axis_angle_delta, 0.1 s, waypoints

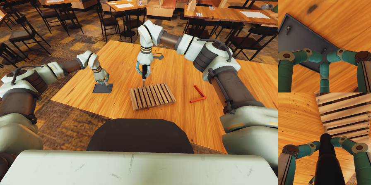R 566 -20 179, -1 2 -100, -87 49 2, 22, tips 0 -17 146, 23 9 146, -13 9 146. L 589 277 45, 12 -5 -99, 91 -39 13, 12, tips 0 14 133, 12 -7 133, -12 -7 132. Base. Camera 101 3 599, 58 1 -81, 2 -100 0

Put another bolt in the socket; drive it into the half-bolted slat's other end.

right position: 0.0 0.0 -0.1; gripper: 0.8; thumb: 0.2 1.6 -0.9; index: -3.0 -1.4 -1.8; middle: 2.3 -1.1 -1.4
left position: 0.0 0.0 0.0; gripper: 1.1; thumb: 0.0 0.0 0.0; index: 0.0 0.0 0.0; middle: 0.0 0.0 0.0
base: 0.0 0.0 0.0
